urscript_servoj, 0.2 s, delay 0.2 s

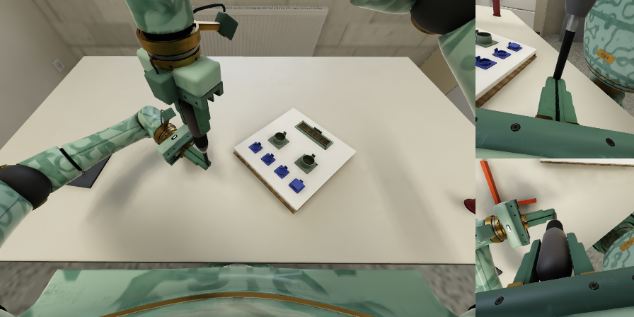R joints 121 -1 -89 92 -106 109 -88, 401 79 273, 0 0 -100, -57 -82 0, 34. L joints 60 39 -68 83 -71 101 -130, 408 89 105, -56 -80 -18, -82 57 0, 2. Torso joints 252. Base. Head 0 58. Camera 172 0 512, 53 0 -85, 0 -100 0
servoj([2.1090, -0.0088, -1.5611, 1.6029, -1.8432, 1.9006, -1.5275]) # right
rq_move(176) # right
servoj([1.0489, 0.6819, -1.1860, 1.4425, -1.2367, 1.7551, -2.2629]) # left
rq_move(251) # left
set_torso([0.252])
set_base([0.000, 0.000, 0.0000])
set_head([0.0002, 1.0129])

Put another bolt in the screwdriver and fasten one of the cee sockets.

servoj([2.1077, -0.0072, -1.5591, 1.6045, -1.8426, 1.8992, -1.5258]) # right
rq_move(255) # right
servoj([1.0467, 0.6825, -1.1862, 1.4422, -1.2362, 1.7551, -2.2644]) # left
rq_move(205) # left
